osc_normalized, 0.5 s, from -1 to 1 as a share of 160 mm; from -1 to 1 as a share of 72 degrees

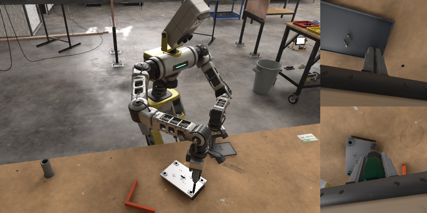R 571 -347 162, 3 2 -100, 53 -85 0, 35. L 420 -38 22, 3 -2 -100, -48 -88 0, 3. Base. Camera 944 -883 925, -62 55 -57, 65 76 2

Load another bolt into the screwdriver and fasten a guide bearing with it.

[0.000, 0.000, 0.000, 0.000, 0.000, 0.000, 0.55, 0.000, 0.000, 0.000, 0.000, 0.000, 0.000, 0.88, 0.000, 0.000, 0.000]
